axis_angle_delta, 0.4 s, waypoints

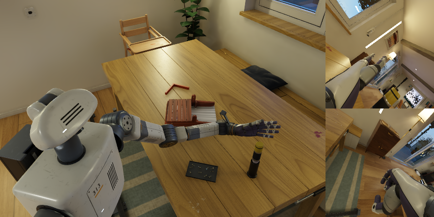R 476 -251 256, 1 0 -100, 96 26 1, 21, tips 17 22 106, 17 72 107, 7 43 74, -10 40 66, -21 39 60. L 620 503 197, 47 -86 20, -83 -50 -24, 49, tips 69 -88 86, 34 -146 93, 6 -157 98, -23 -148 93, -50 -124 82. Base. Camera 468 -361 1037, -26 73 -63, 96 28 -7

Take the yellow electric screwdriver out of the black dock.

right position: 0.0 0.0 0.0; gripper: 2.2; thumb: 0.0 0.0 -0.1; index: 0.0 0.1 0.0; middle: 0.0 0.0 0.0; ring: 0.0 0.0 -0.1; little: 0.0 0.0 0.0
left position: 0.0 -5.6 0.2; gripper: 4.9; thumb: 0.0 0.0 0.0; index: 0.0 0.1 0.0; middle: 0.0 0.0 0.0; ring: 0.0 0.0 0.0; little: 0.0 0.0 0.1
base: 0.0 0.0 0.0
